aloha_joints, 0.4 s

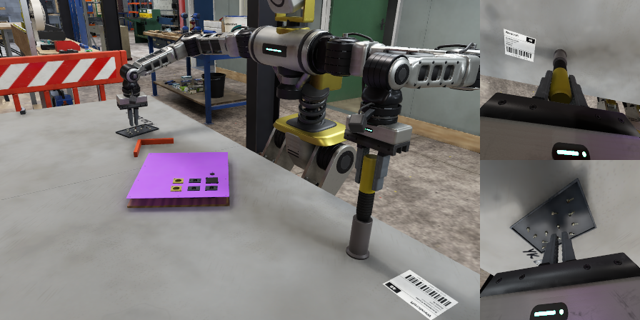R joints 76 76 -94 80 -100 73 -80, 412 -535 38, -1 -16 -99, 100 -4 -1, 9. L joints 91 107 -87 109 -89 93 3, 275 522 172, 2 1 -100, 0 -100 -1, 30. Torso joints 366. Base. Camera 836 921 485, -50 -77 -39, -84 55 0
[1.586, 1.860, -1.512, 1.905, -1.561, 1.628, 0.047, 0.27, 1.324, 1.318, -1.648, 1.399, -1.744, 1.277, -1.401, 0.08, 0.366, 0.000, 0.000, 0.000]

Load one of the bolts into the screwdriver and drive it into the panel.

[1.586, 1.858, -1.512, 1.901, -1.554, 1.632, 0.045, 0.19, 1.317, 1.317, -1.650, 1.398, -1.744, 1.267, -1.410, 0.09, 0.366, 0.000, 0.000, 0.000]
